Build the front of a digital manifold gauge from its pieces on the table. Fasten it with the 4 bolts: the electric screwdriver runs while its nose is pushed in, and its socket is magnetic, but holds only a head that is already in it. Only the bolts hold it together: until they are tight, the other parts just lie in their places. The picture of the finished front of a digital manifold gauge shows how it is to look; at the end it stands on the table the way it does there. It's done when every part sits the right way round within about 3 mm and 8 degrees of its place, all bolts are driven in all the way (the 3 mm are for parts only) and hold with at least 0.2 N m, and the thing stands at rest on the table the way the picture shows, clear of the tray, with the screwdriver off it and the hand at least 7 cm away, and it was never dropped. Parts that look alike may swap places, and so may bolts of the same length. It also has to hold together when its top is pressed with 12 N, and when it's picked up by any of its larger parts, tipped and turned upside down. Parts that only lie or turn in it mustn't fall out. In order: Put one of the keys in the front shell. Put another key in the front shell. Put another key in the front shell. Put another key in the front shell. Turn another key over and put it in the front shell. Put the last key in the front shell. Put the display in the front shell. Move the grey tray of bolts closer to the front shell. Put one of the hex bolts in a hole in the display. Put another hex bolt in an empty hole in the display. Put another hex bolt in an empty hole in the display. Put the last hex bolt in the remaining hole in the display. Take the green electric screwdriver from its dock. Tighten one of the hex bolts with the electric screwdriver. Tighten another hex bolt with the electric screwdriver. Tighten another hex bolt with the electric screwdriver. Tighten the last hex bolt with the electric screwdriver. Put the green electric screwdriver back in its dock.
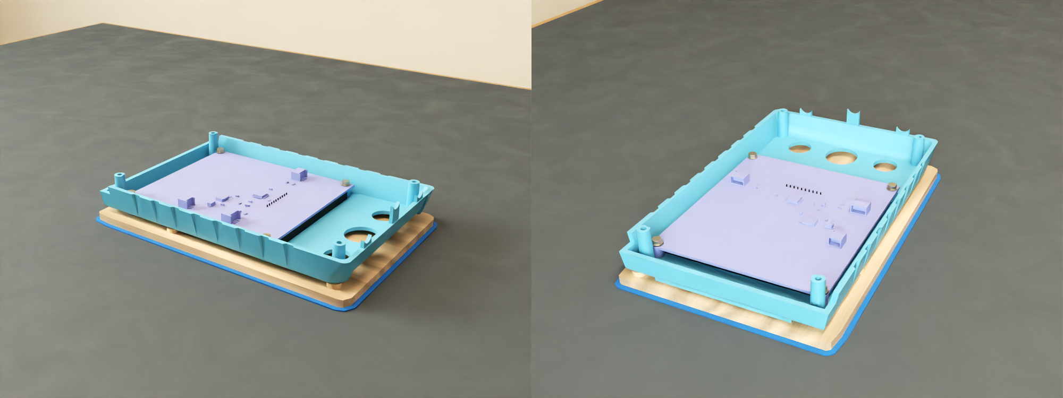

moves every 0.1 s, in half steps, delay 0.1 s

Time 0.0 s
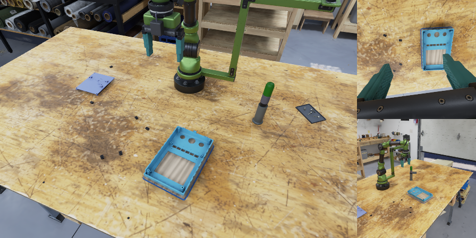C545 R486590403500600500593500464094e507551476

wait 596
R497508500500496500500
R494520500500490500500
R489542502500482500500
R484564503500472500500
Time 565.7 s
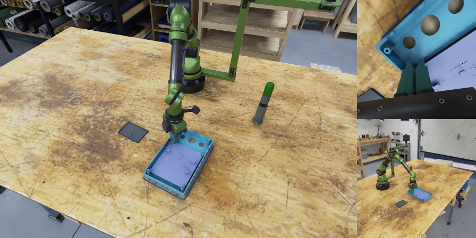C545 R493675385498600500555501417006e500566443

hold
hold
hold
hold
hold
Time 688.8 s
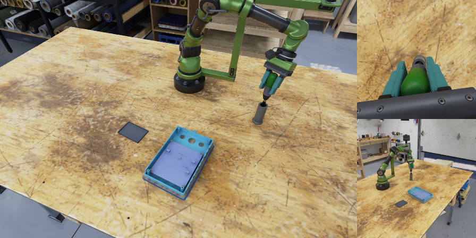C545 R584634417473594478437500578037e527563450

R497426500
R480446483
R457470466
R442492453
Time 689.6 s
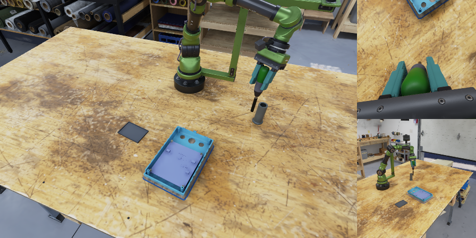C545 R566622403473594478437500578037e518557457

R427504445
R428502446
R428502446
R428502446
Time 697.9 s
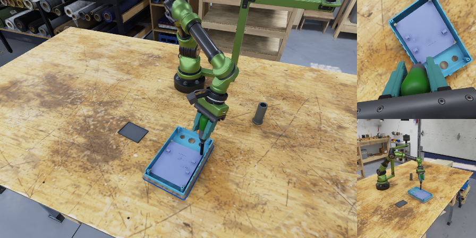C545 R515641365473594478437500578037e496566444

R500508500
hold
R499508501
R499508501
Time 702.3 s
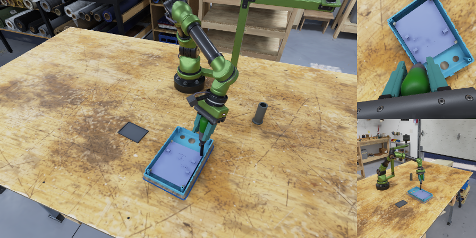C545 R515643365473594479437500578037e496567443

hold
hold
R500504500
R500498500
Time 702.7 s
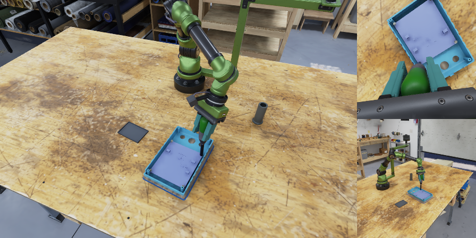C545 R515642365473594479437500578037e496567443

R500490500
R499480501
R497464497
R494452490
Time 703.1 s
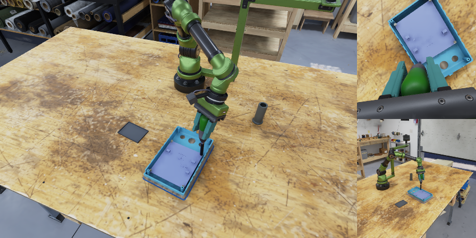C545 R515640365473594478437500578037e496566444

R482464468
R471482443
R463496426
R461500420
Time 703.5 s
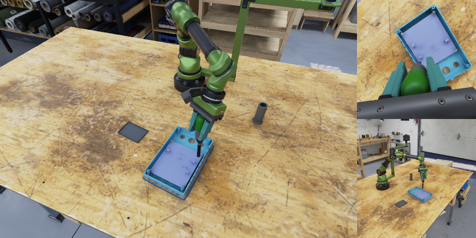C545 R510634354473594479437500578037e497570439

R458498420
R461496420
R465498427
R469500442
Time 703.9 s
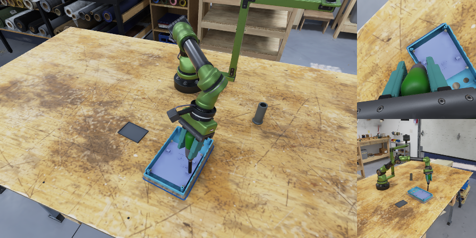C545 R502634339474594479437500578037e499580429

R478502460
R486504478
R494504490
hold
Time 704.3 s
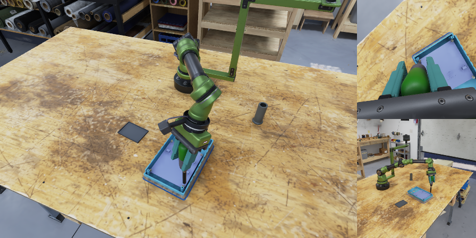C545 R498635332473594478437500578037e504592421

hold
hold
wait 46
R500500500501500501500
R500504500
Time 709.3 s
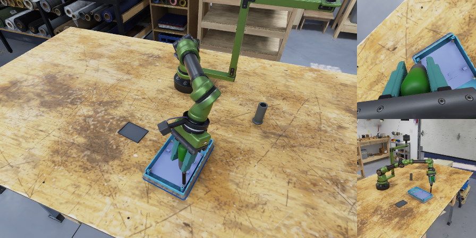C545 R498635332473594478437500578037e504592421

R501510501
R500510503
R500508500
R499508499
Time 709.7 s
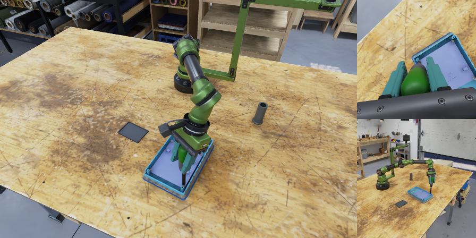C545 R498637332473594479437499578037e504592421

R499510499
R500510500
R500508500
R500506500
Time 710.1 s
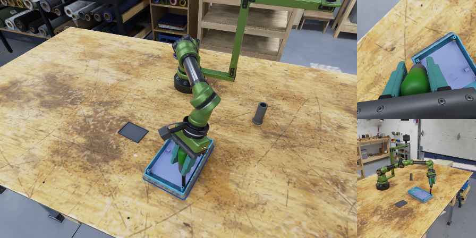C545 R498639332473594479437499578037e503592421

R500508500
R500512500
R500514500
R499512499
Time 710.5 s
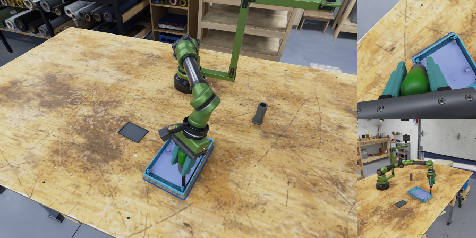C545 R498640332473594478437500578037e503592421

R500512500501500501500
R499512501
hold
hold
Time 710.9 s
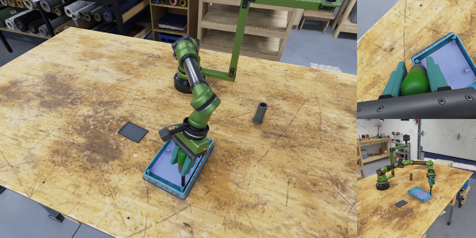C545 R498640332473594479437499578037e503592421

hold
R493512501
R497514503
hold
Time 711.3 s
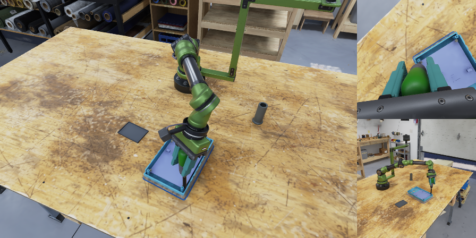C545 R498640331474594478437501578037e502592421

hold
R496516501
hold
R496516504
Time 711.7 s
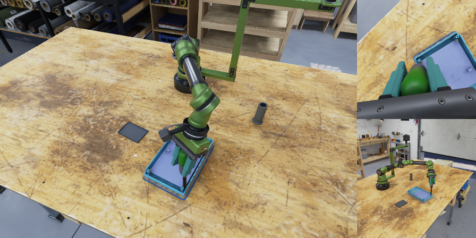C545 R498641331474594478437501578037e502592421

hold
R494518502
R496518501
hold
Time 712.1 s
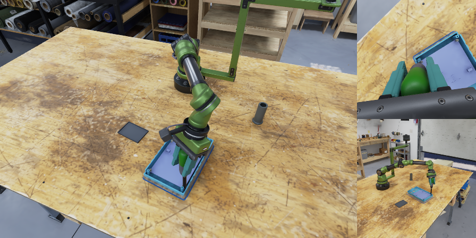C545 R498641331474594478437501578036e502592421

hold
R494520502
hold
hold
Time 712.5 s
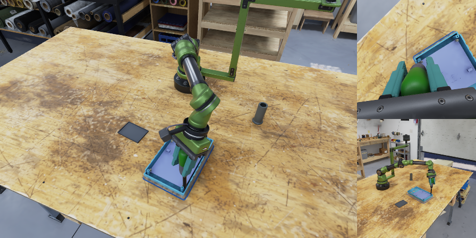C545 R498641331474594478437501578036e502592421

R494522502
hold
hold
hold
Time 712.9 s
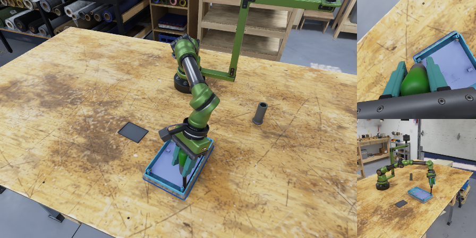C545 R498641331474594477437501578036e502591421

R493522501
hold
R491524502
R493526501
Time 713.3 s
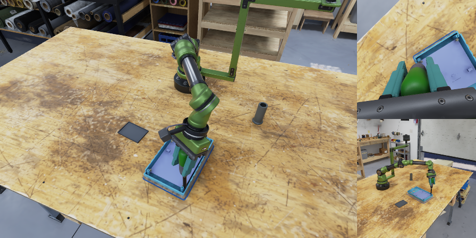C545 R498641332475594477437502578036e502592421

hold
hold
hold
R491526502
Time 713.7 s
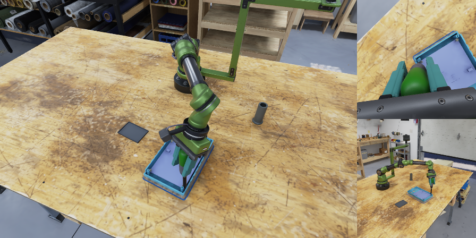C545 R498641332475594478437501578036e502592421

hold
hold
hold
hold
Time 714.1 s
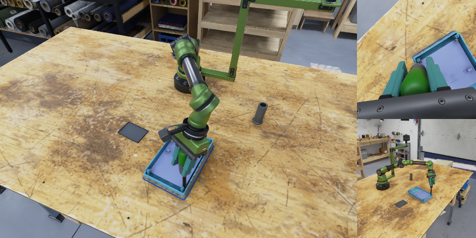C545 R498641332474594478437501578036e502591421

hold
hold
hold
hold
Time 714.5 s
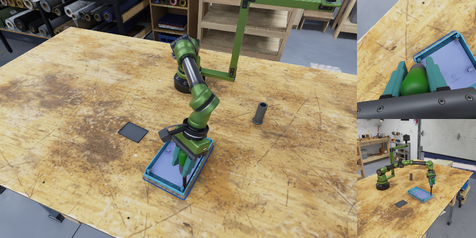C545 R498641332475594478437502578036e502592421

hold
hold
hold
hold
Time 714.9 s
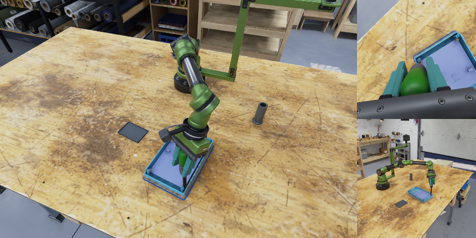C545 R498641332474594477437501578036e502591421

R493524501
hold
hold
R494524502
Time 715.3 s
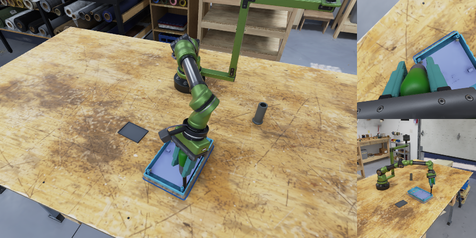C545 R498641331474594477437502578036e502592421

R494522502
hold
hold
hold
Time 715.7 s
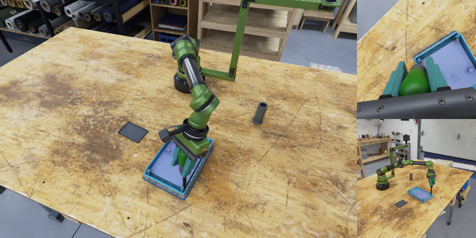C545 R498641331474594477437501578037e502592421

hold
hold
hold
hold
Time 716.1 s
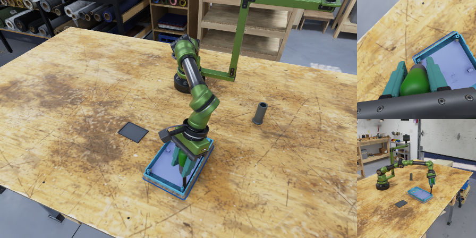C545 R498641331474594477437501578036e502592421

hold
hold
hold
hold
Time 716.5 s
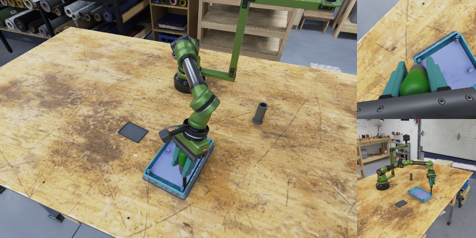C545 R498642331474594477437501578037e502592421

hold
R494522502
hold
hold
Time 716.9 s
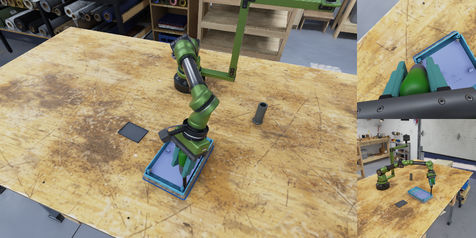C545 R498642331474594477437502578037e502592421

hold
hold
hold
hold
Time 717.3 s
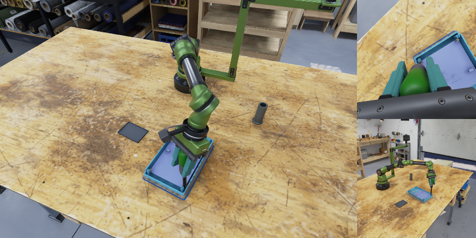C545 R498642331474594477437501578037e502592421

hold
R494520500
hold
hold
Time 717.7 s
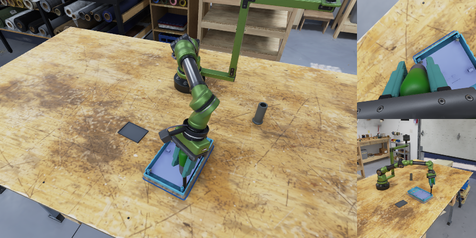C545 R498642331475594478437501578036e502592421

hold
hold
hold
hold
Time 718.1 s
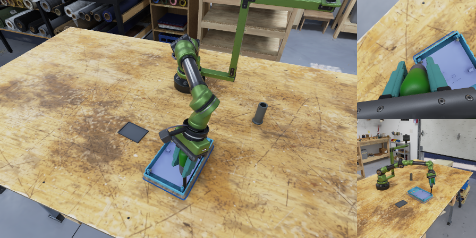C545 R498642331474594478437501578037e502592421

hold
hold
R491520502
hold
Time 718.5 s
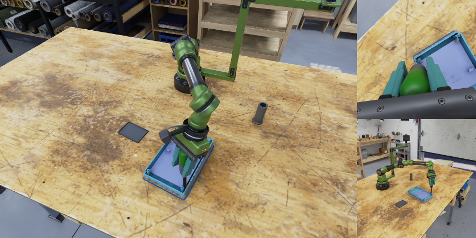C545 R498642331474594478437501578037e502592421

hold
hold
hold
hold
